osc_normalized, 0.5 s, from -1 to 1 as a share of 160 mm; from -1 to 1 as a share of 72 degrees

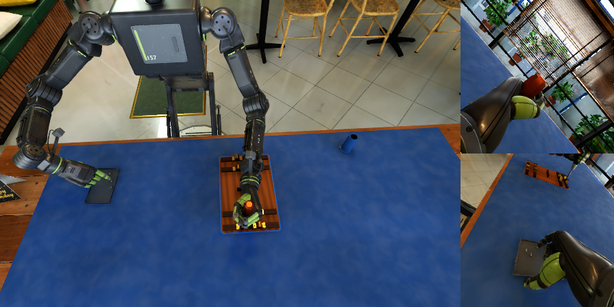R 433 -296 41, -29 -4 -96, 33 93 -14, 53, tips 15 0 124, 15 93 125, 6 43 74, -10 40 66, -21 39 59. L 688 222 177, 67 -74 5, -73 -67 -11, 0, tips 35 -64 102, 20 -37 68, 5 -36 68, -9 -32 64, -22 -30 62. Base. Camera 860 226 824, -53 0 -85, 4 100 -2

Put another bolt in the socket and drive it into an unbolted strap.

[-0.001, 0.002, 0.001, 0.000, 0.000, 0.000, -0.11, 0.000, 0.000, 0.000, 0.000, 0.000, 0.000, 0.000, 0.000, 0.000, 0.000, 0.000, 0.000, 0.000, 0.000, 0.000, -0.001, 0.008, 0.060, 0.002, 0.003, 0.005, 1.00, 0.000, 0.000, 0.000, 0.000, 0.000, 0.000, 0.000, 0.000, 0.000, 0.000, 0.000, 0.000, 0.000, 0.000, 0.000, 0.000, 0.000, 0.000]
